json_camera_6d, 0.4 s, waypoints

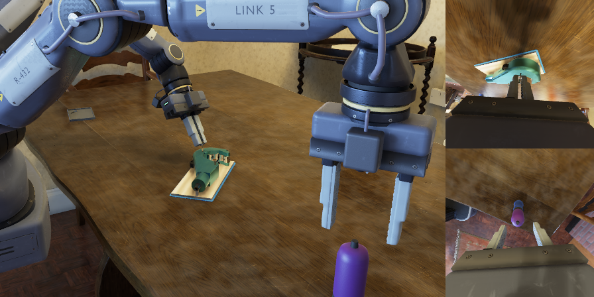R 147 78 538, -1 93 37, 89 18 -42, 58. L -57 -20 1245, 37 92 -14, 70 -18 69, 6. Base. Camera 511, 1 -93 -37
{"right": {"position": [0.147, 0.078, 0.538], "rotation": [0.459, -0.321, 0.828, 0.888, 0.175, -0.425], "gripper": 0.058}, "left": {"position": [-0.057, -0.020, 1.245], "rotation": [-0.610, 0.357, 0.708, 0.701, -0.175, 0.692], "gripper": 0.006}, "base": [0.000, 0.000, 0.000]}

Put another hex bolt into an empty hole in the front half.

{"right": {"position": [0.147, 0.079, 0.538], "rotation": [0.459, -0.321, 0.828, 0.888, 0.175, -0.425], "gripper": 0.058}, "left": {"position": [-0.057, -0.012, 1.249], "rotation": [-0.610, 0.357, 0.708, 0.700, -0.175, 0.692], "gripper": 0.000}, "base": [0.000, 0.000, 0.000]}
